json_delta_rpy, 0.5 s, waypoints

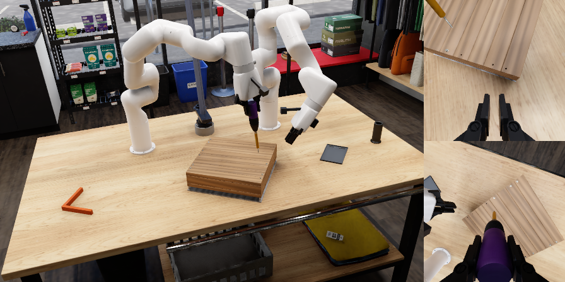R 487 84 330, 9 15 -98, 33 -94 -11, 36. L 446 272 142, -2 -56 -83, -96 25 -15, 13. Camera 1753 -376 946, -85 20 -49, 26 96 -6

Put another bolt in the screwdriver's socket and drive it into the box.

{"right": {"position": {"x": 6.8, "y": 62.1, "z": -17.3}, "rotation": {"roll": -6.8, "pitch": 0.5, "yaw": 0.1}, "grip": 0.00}, "left": {"position": {"x": -21.0, "y": 118.7, "z": -23.8}, "rotation": {"roll": 21.2, "pitch": -6.1, "yaw": -9.8}, "grip": 0.10}}
